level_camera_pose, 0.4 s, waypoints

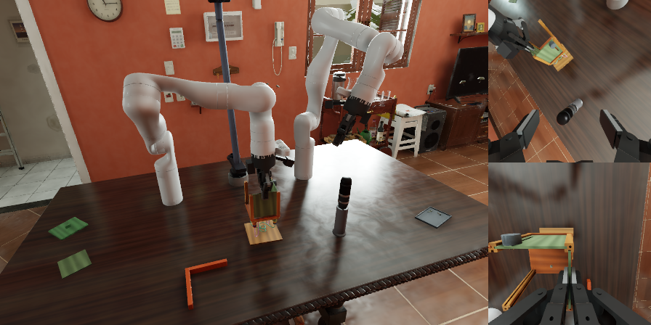R 43 460 730, 2 100 0, 18 0 -98, 2. L 300 333 827, -41 90 -12, 42 30 86, 85. Camera 665, -2 43 90, 100 5 0
R511615432502600500518500402002 L575583457459590488542530586085

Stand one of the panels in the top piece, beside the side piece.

R511616432501600500518500402016 L575583457459590489542530586085
